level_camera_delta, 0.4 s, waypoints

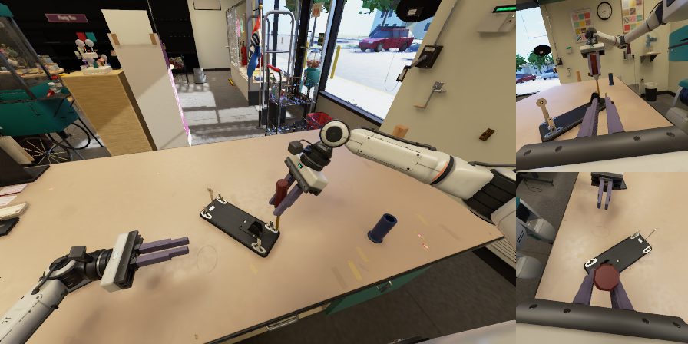R 55 410 333, -48 87 -13, -26 0 97, 30. L -203 457 234, 96 5 27, 27 0 -96, 16. Base. Head -14 40. Camera 570, 0 64 77, 100 0 0

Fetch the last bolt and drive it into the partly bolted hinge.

R499501499500500500470 L500500500 B500500500
